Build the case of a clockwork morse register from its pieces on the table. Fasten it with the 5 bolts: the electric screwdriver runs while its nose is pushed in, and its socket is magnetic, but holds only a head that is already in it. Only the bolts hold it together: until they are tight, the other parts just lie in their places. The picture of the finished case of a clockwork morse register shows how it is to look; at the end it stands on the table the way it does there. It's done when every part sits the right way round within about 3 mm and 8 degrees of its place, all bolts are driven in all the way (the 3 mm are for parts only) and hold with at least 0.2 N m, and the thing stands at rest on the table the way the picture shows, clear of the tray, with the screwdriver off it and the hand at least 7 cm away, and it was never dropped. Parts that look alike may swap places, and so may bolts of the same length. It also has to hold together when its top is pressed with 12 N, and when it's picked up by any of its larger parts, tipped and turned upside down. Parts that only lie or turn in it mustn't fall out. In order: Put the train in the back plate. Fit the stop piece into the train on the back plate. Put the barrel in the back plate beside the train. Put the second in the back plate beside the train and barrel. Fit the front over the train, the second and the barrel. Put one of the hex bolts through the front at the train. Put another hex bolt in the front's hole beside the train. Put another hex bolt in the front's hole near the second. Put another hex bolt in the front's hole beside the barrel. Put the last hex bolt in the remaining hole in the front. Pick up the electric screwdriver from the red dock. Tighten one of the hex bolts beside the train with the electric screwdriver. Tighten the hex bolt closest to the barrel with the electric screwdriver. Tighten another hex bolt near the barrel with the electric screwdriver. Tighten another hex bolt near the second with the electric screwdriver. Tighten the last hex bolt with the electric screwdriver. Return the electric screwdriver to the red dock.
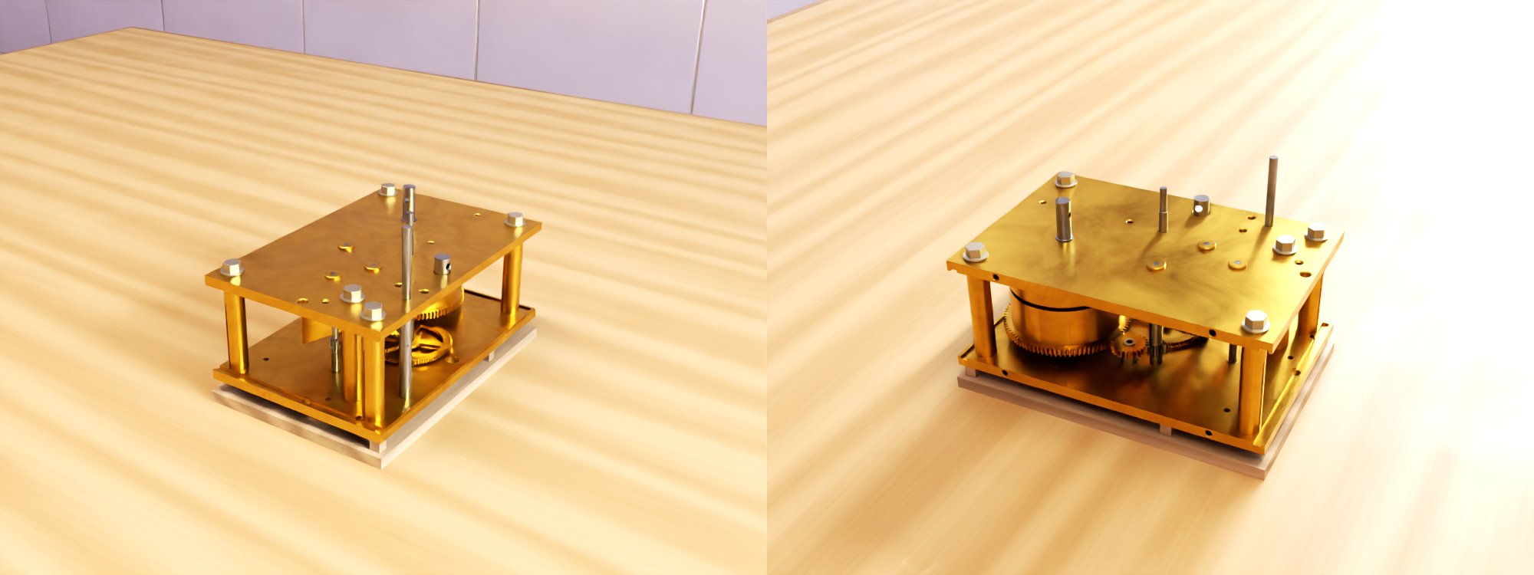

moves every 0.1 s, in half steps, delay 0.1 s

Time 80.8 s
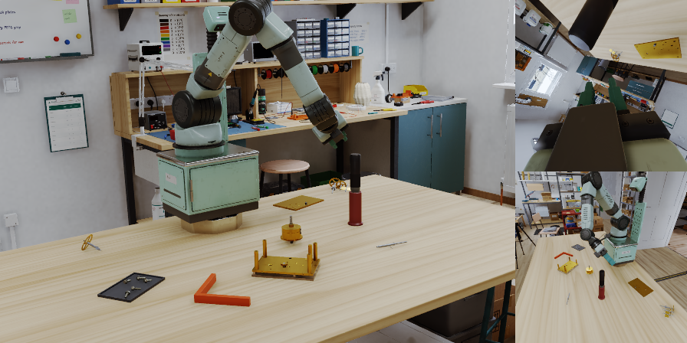C513 R562596746533553578418557496028e497495691

R506546598515512515500
R506550598513512517500e564560501
R506550596512512519500
R504550596512512519503
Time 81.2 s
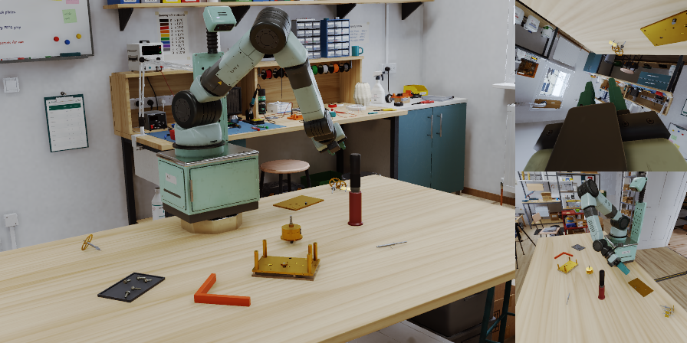C513 R563606767534549580412546509028e509507689

R502556598510512521500
R502558592508510521500
R502560594506510524495
R500560590504510524500
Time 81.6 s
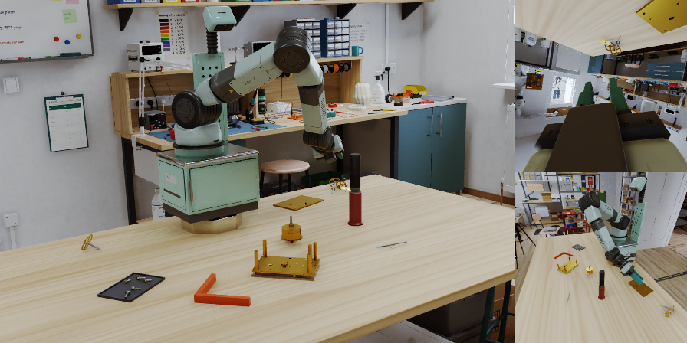C513 R564618788533548581407530519031e524521696

R497564587502508524500
R497568587502508526500
R496564577502508522500
R496562567500506520500
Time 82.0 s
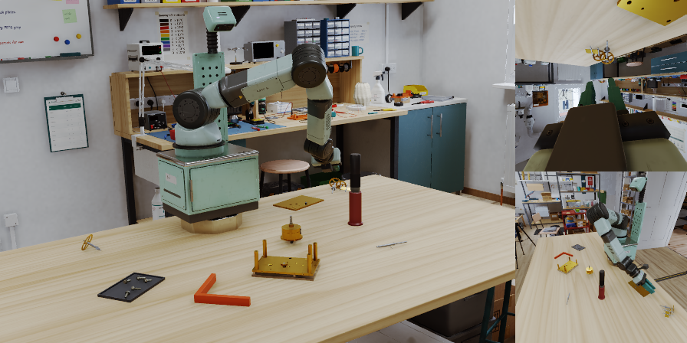C513 R563632807528552581404512526026e536533712

R498554548499504516500
R497546540499502512500
R498530526499502508500
R499520516
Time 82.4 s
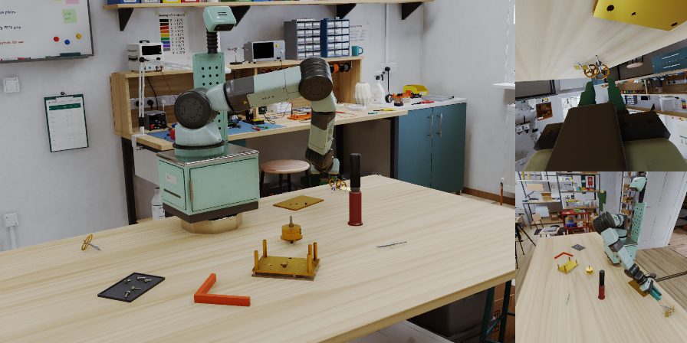C513 R563643818524555580404501528026e541544723

R501510508500500502500e504516500
hold
hold
hold
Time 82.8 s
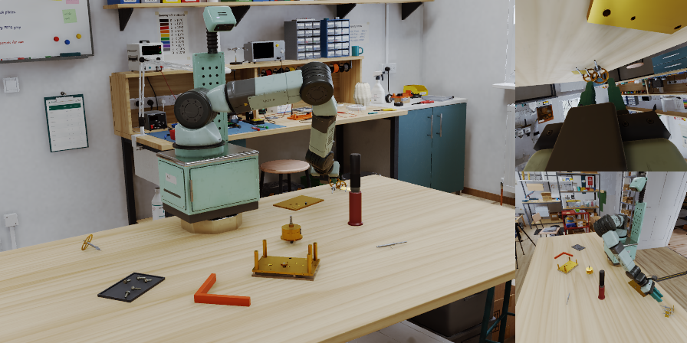C513 R563645819523555580404500528026e542547724

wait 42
R500502500500500500503
R502506504
R505510508500500500491
R509518515
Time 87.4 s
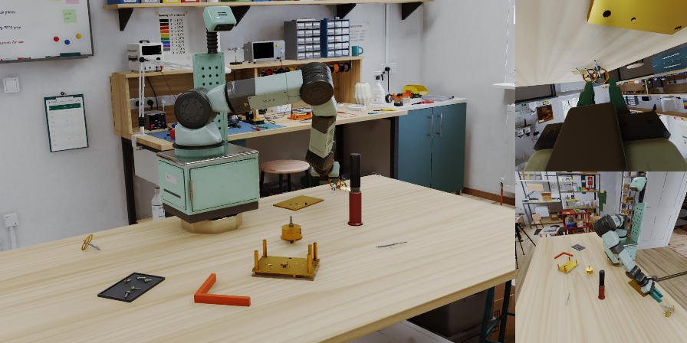C513 R563646819523555580404500528029e542547724

R512524521500502500487
R512530521
R510530519
R507524511
